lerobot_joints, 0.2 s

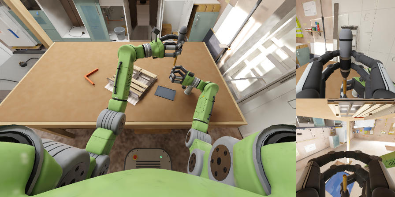R joints 23 0 32 75 123 -98 -134, 596 -145 942, 50 86 9, -87 50 0, 0, tips 18 -7 130, 18 5 130, -18 7 130, -18 -7 130. L joints -14 1 73 50 92 -74 59, 593 -151 1122, 31 -95 1, -95 -31 0, 23, tips 18 19 146, 18 -20 146, -18 -20 146, -18 19 145. Torso joints 573. Base. Head 0 58. Camera 103 -1 1405, 53 0 -85, 0 -100 0
{"right_j1.pos": 22.8, "right_j2.pos": 0.0, "right_j3.pos": 31.9, "right_j4.pos": 75.3, "right_j5.pos": 122.5, "right_j6.pos": -98.2, "right_j7.pos": -133.5, "right_grip.pos": 0, "right_thumb_x.pos": 18.4, "right_thumb_y.pos": -7.0, "right_thumb_z.pos": 129.6, "right_index_x.pos": 18.4, "right_index_y.pos": 4.7, "right_index_z.pos": 129.7, "right_middle_x.pos": -18.4, "right_middle_y.pos": 6.5, "right_middle_z.pos": 130.0, "right_ring_x.pos": -18.4, "right_ring_y.pos": -7.0, "right_ring_z.pos": 130.0, "left_j1.pos": -14.2, "left_j2.pos": 1.1, "left_j3.pos": 72.9, "left_j4.pos": 50.2, "left_j5.pos": 91.8, "left_j6.pos": -74.5, "left_j7.pos": 59.2, "left_grip.pos": 18, "left_thumb_x.pos": 18.5, "left_thumb_y.pos": 19.1, "left_thumb_z.pos": 145.6, "left_index_x.pos": 18.4, "left_index_y.pos": -19.9, "left_index_z.pos": 145.7, "left_middle_x.pos": -18.4, "left_middle_y.pos": -19.7, "left_middle_z.pos": 145.8, "left_ring_x.pos": -18.4, "left_ring_y.pos": 19.3, "left_ring_z.pos": 145.1, "t1.pos": 572.8, "forward.pos": 0.0, "left.pos": 0.0, "turn_left.pos": 0.0, "pan.pos": 0.0, "tilt.pos": 57.9}

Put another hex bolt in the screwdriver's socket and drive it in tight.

{"right_j1.pos": 22.8, "right_j2.pos": 0.0, "right_j3.pos": 31.9, "right_j4.pos": 75.4, "right_j5.pos": 122.5, "right_j6.pos": -98.2, "right_j7.pos": -133.5, "right_grip.pos": 0, "right_thumb_x.pos": 18.4, "right_thumb_y.pos": -3.7, "right_thumb_z.pos": 127.7, "right_index_x.pos": 18.4, "right_index_y.pos": -1.1, "right_index_z.pos": 126.7, "right_middle_x.pos": -18.4, "right_middle_y.pos": 0.5, "right_middle_z.pos": 126.1, "right_ring_x.pos": -18.4, "right_ring_y.pos": -1.1, "right_ring_z.pos": 126.1, "left_j1.pos": -14.2, "left_j2.pos": 1.1, "left_j3.pos": 72.9, "left_j4.pos": 50.2, "left_j5.pos": 91.8, "left_j6.pos": -74.5, "left_j7.pos": 59.2, "left_grip.pos": 7, "left_thumb_x.pos": 17.5, "left_thumb_y.pos": -10.9, "left_thumb_z.pos": 129.6, "left_index_x.pos": 19.4, "left_index_y.pos": 24.0, "left_index_z.pos": 118.7, "left_middle_x.pos": -17.4, "left_middle_y.pos": 24.3, "left_middle_z.pos": 117.7, "left_ring_x.pos": -17.4, "left_ring_y.pos": -22.6, "left_ring_z.pos": 119.1, "t1.pos": 572.9, "forward.pos": 0.0, "left.pos": 0.1, "turn_left.pos": 0.0, "pan.pos": 0.0, "tilt.pos": 57.9}
